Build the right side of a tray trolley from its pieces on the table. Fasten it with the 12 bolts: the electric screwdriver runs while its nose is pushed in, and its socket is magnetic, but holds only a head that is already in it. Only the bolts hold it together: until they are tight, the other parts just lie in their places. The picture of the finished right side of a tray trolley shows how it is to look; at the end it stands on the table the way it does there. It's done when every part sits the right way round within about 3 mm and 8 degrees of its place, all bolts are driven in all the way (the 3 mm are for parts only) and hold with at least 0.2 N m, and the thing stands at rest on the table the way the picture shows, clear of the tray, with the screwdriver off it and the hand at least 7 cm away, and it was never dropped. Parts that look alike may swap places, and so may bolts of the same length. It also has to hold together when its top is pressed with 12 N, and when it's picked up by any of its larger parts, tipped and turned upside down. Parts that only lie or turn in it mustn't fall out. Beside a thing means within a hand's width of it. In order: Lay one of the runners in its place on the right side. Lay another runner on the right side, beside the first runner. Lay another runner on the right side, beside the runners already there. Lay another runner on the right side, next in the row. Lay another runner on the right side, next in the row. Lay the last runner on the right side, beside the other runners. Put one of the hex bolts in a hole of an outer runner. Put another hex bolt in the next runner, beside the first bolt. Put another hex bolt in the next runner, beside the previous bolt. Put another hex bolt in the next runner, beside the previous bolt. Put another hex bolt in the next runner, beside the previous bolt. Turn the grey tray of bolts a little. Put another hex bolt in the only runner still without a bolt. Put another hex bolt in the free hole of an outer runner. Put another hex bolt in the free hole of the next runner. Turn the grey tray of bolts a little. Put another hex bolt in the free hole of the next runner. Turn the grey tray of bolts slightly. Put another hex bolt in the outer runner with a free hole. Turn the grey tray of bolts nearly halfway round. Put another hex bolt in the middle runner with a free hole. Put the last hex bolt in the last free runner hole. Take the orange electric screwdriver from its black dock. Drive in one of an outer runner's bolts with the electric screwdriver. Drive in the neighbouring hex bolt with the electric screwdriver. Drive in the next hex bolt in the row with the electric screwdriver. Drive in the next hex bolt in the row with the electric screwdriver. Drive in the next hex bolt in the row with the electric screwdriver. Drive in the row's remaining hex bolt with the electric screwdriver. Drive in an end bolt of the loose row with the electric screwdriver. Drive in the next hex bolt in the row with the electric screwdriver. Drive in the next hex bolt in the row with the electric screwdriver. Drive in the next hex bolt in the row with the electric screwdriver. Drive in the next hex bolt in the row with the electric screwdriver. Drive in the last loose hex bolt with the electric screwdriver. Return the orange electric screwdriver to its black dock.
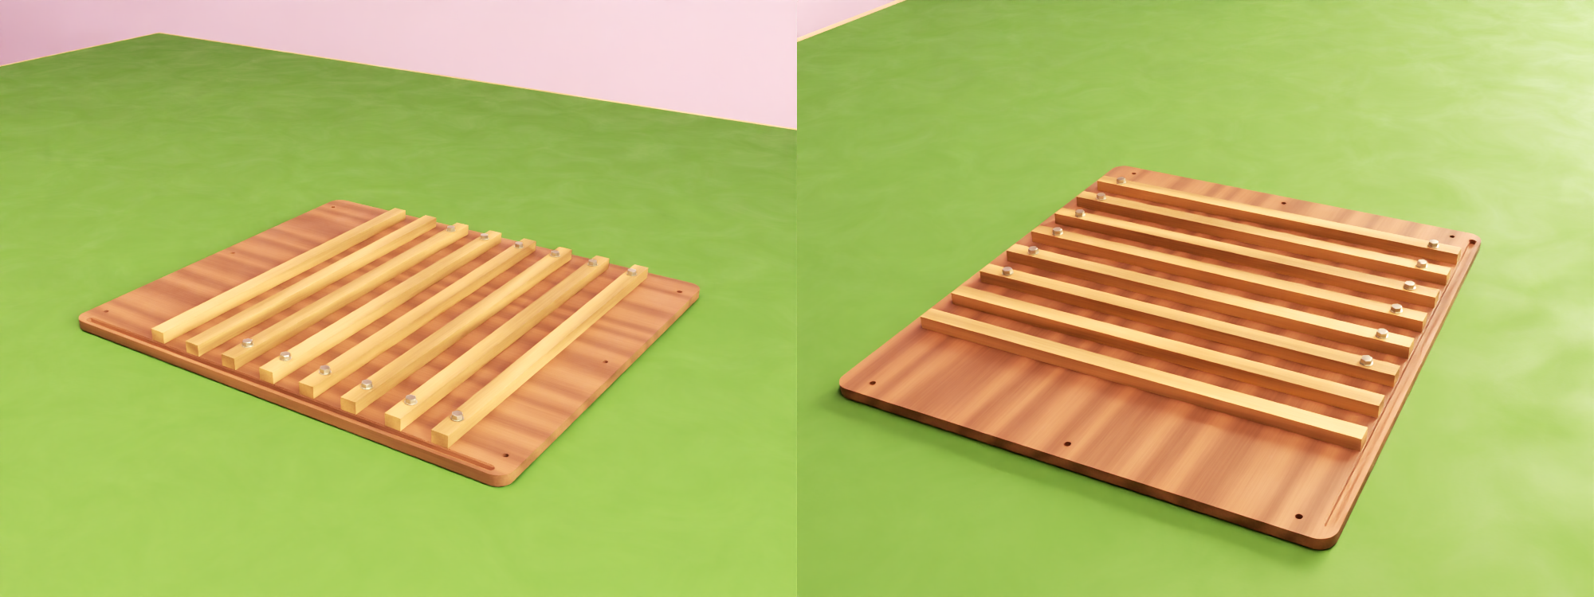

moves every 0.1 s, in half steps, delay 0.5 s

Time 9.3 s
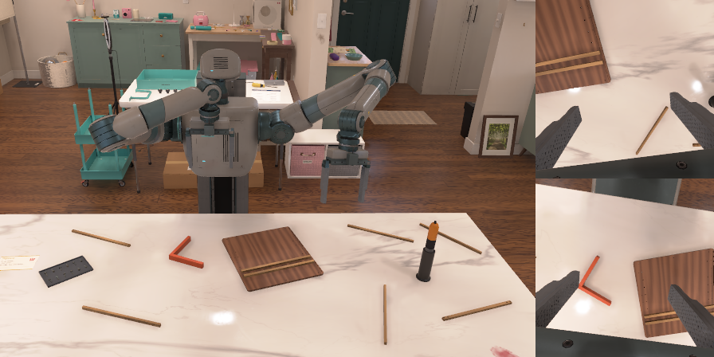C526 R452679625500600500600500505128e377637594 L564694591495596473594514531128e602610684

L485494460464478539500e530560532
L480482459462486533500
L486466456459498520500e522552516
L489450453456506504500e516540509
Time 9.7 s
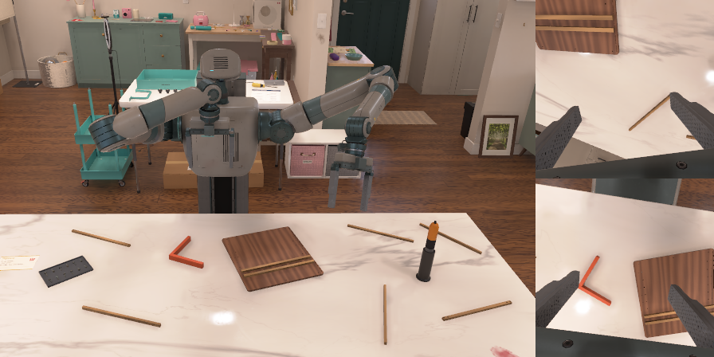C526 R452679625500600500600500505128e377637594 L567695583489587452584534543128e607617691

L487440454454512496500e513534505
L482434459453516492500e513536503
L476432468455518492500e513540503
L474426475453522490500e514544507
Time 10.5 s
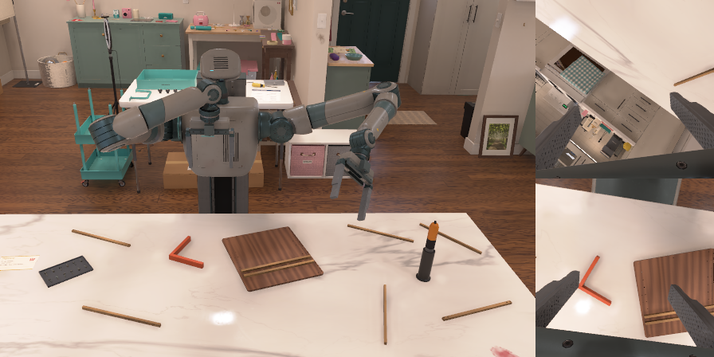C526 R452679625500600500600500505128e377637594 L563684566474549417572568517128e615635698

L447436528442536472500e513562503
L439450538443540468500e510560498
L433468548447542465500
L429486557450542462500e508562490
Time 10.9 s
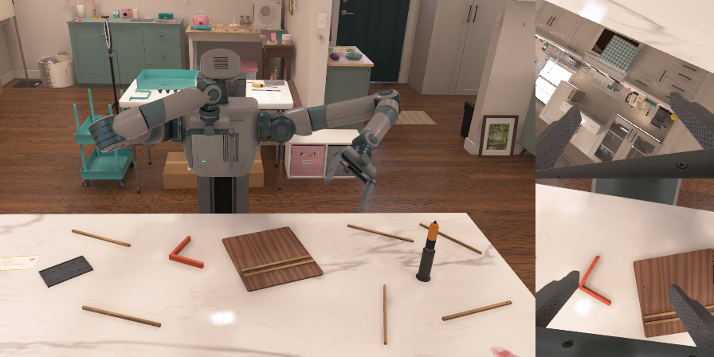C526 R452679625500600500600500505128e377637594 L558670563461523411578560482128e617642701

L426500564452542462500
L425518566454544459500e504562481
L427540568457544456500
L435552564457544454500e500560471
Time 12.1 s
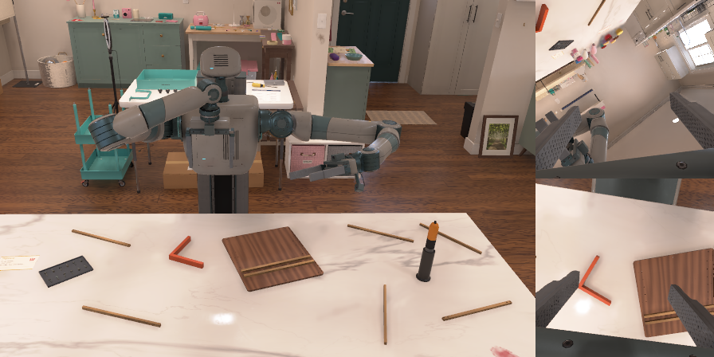C526 R452679625500600500600500505128e377636593 L525670589409506459534456417128e620672695

L496580517469538452500
L505576511469538452500e487502443
L513572505471538453500e487498441
L518570500473536453500
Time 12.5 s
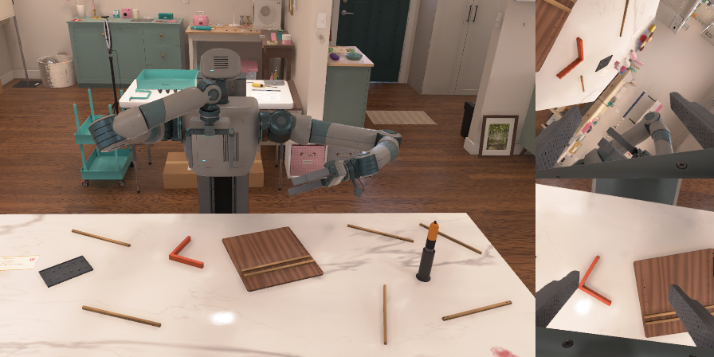C526 R452679625500600500600500505128e377637593 L519684595406525479498431428128e619678687

L526564496475534452500e485492444
L533554491477532454500e484484446
L540548487480532455500
L544540484482530455500e483480451
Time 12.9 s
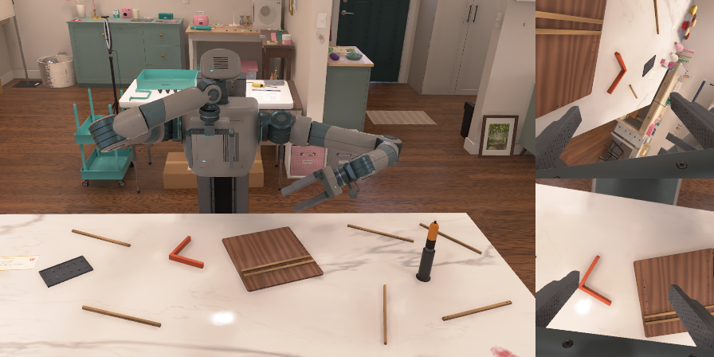C526 R452679625500600500600500505128e377637594 L519699597413550494460424449128e617680677

L545534482484528456500
L548524479486524458500e484474456
L548518479487522460500
L550510478489522461500e486472464
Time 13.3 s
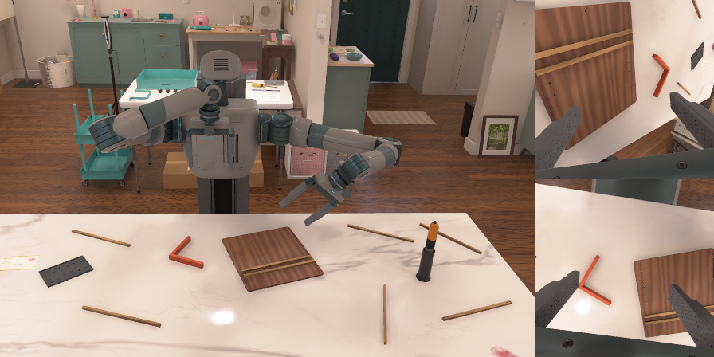C526 R452679624500600500600500505128e377637594 L525711596431572502430434472128e615679667

L548506479490520463500
L548500479492516465500e485472469
L545496480492514467500
L541492482493514471500
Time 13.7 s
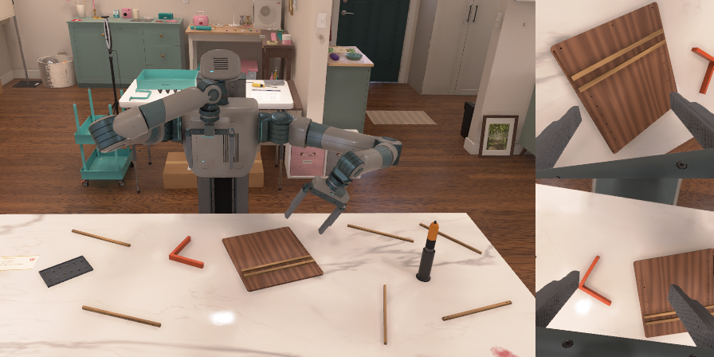C526 R452680625500600500600500505128e377637594 L534717592453588504412453492128e612675659

L537492483494512473500e489480478
L534488486495510477500
L528486487496508480500
R497500503 L523490491496506482500
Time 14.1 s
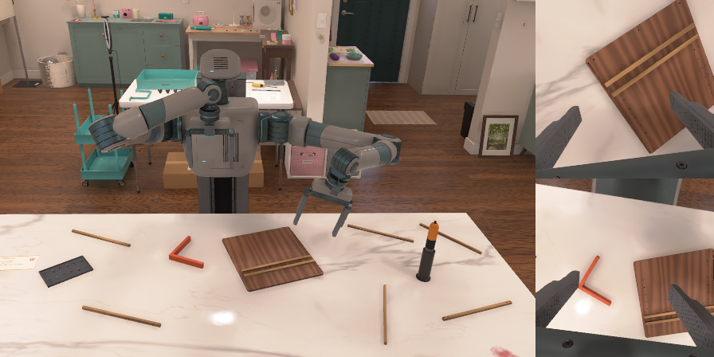C526 R452679625500600500600500505128e377637594 L543718588474597504404474505128e610670654

L519490492497504486500
L515490495497504488500e494488491
L510492498
hold
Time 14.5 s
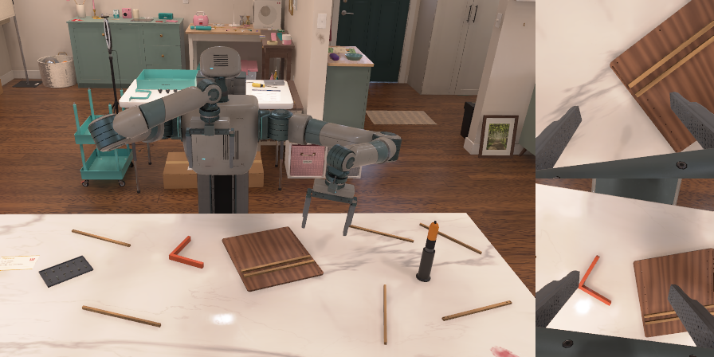C526 R452679624500600500600500505128e377636593 L550717585490600501401490513128e608666650

hold
hold
hold
hold
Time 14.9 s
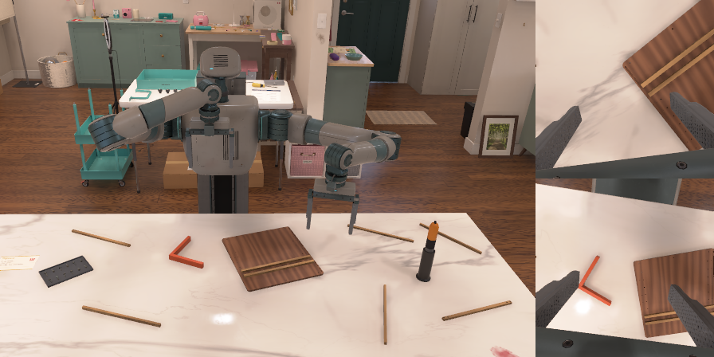C526 R452680625500600500600500505128e377636593 L554716583499600500401499516128e607665648

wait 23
R498496502 L498494500
R498486502 L498484500
R498472502e500476498 L498470502e497472495
R497454503e498458498 L498452502e497452495
R497440503e497442497 L498438502e497436495
R497432503e499436496 L497432503e497432495
R498428502e501432494 L498428502e497428495
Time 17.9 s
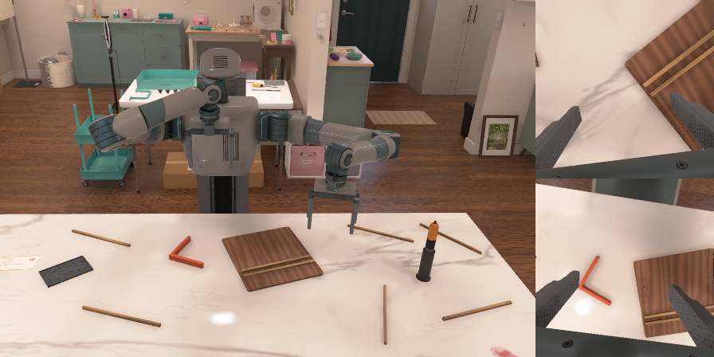C526 R452679625500600500600500505128e377636593 L554715583499600500401499516128e607664648

R498428502e501430494 L498426502e499428494
R498434502e500434492 L498432502e499436494
R497444503e500444490 L497442503e498446492
R496460501e499460488 L498458502
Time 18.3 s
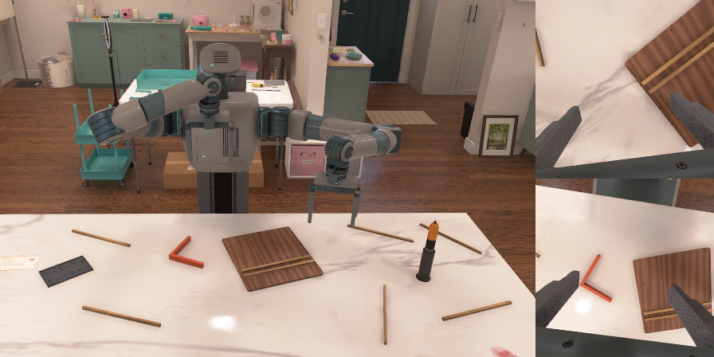C526 R452672625500600500600500505128e377629594 L554708583499600500401499516128e607657648

R496478501
L498490500
R498498502
hold
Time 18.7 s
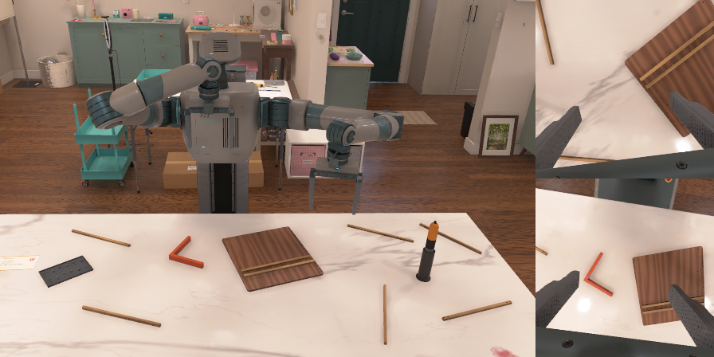C526 R452659625500600500600500505128e377617595 L554695583499600500401499516128e607644648

hold
hold
hold
hold
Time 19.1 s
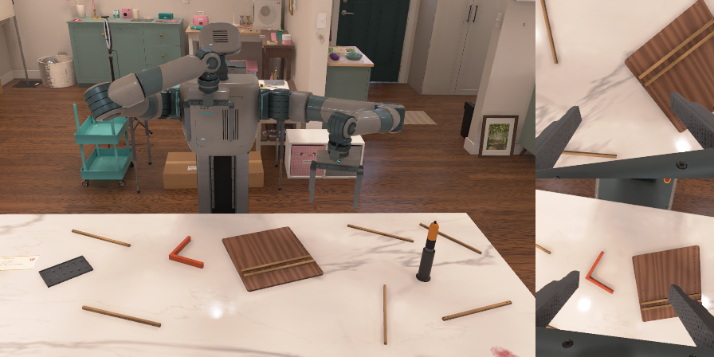C526 R452654624500600500600500505128e377612594 L554690583499600500401499516128e607638649

L498498502 B500498502
B498489507
B496476515
L491494504500500498500 B494464523
B493453530
B493445535
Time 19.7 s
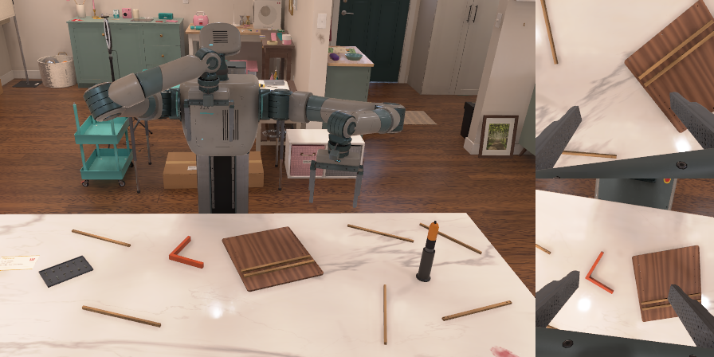C526 R452654624500600500600500505128e377612594 L554690583499600500401499516128e607638649

B492440538
B492439539
B492440539
B493445536
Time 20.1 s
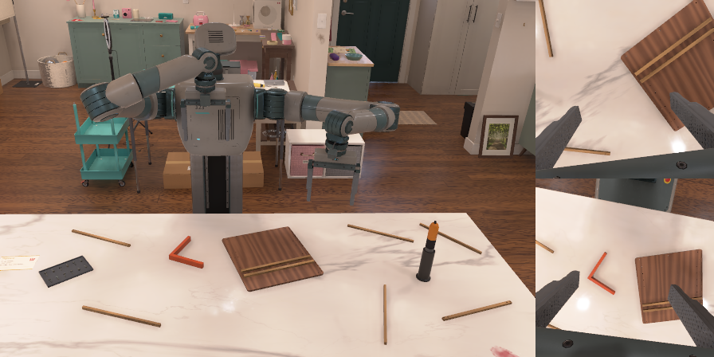C526 R447654625499600500600500509128e372612592 L551690588499600500401499512128e600638656

B493451532
B494461526
R500498502 B496472518
B498485509
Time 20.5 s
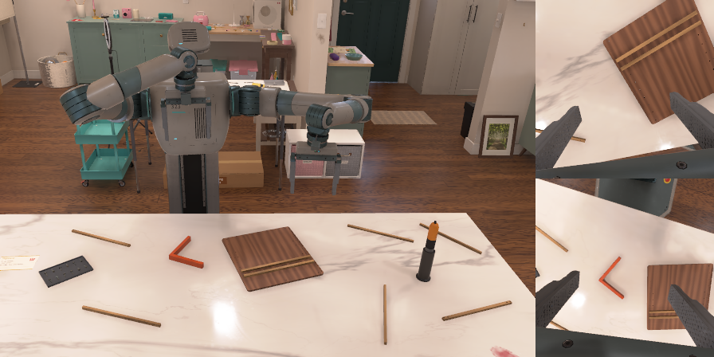C526 R431654627500600500598500520128e361612585 L538690602500600500400500501128e580638674

hold
hold
hold
hold
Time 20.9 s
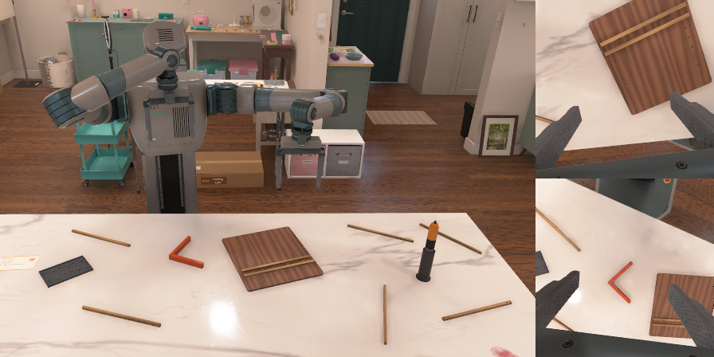C526 R417654627500600500595500530128e353612579 L527690612500600500400500491128e562638689

hold
hold
hold
hold
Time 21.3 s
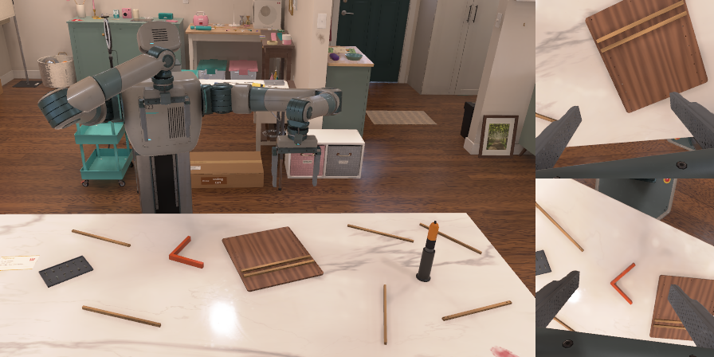C526 R415654626500600501595500531128e351612577 L525690614500600500401500489128e558638691

hold
hold
hold
hold
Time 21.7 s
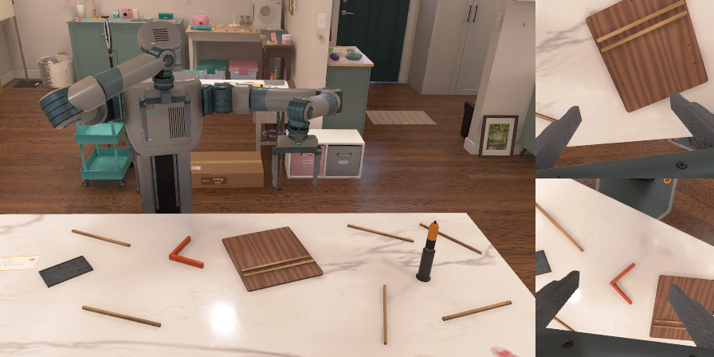C526 R415654627500600500595500531128e351612578 L525690614500600500401500489128e558638691

hold
hold
hold
hold
